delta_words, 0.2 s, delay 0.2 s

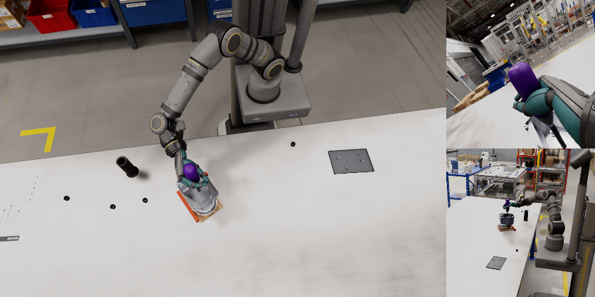R -77 662 241, 90 26 -36, -38 3 -93, 0, tips 13 39 103, 18 52 103, 4 41 103. Base. Camera 870, -4 89 46, 100 4 0

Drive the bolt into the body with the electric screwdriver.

R up 2 tipaway 0 open 1t499504498i500499499m500497498
